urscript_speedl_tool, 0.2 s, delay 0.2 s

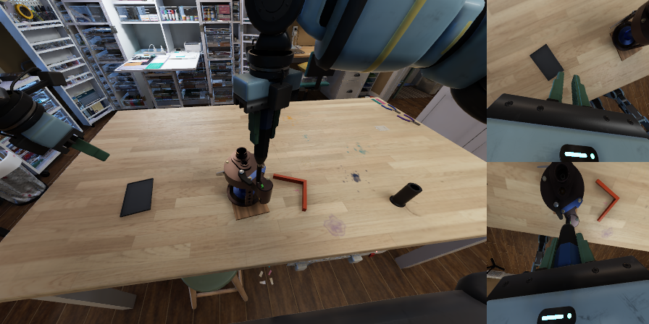R 42 206 290, 0 100 -1, 87 0 50, 32. L -338 253 282, 18 93 33, 88 -1 -48, 17. Base. Head -6 45. Camera 527, 0 71 71, 100 0 0

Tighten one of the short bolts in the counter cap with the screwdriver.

speedl(in_tool([0.002, 0.002, 0.019, 0.00, 0.00, 0.00]), a=5) # right
rq_move(255) # right
speedl(in_tool([0.000, 0.000, 0.000, 0.00, 0.00, 0.00]), a=5) # left
rq_move(218) # left
set_base([0.000, 0.000, 0.00])
set_head([0.00, 0.00])
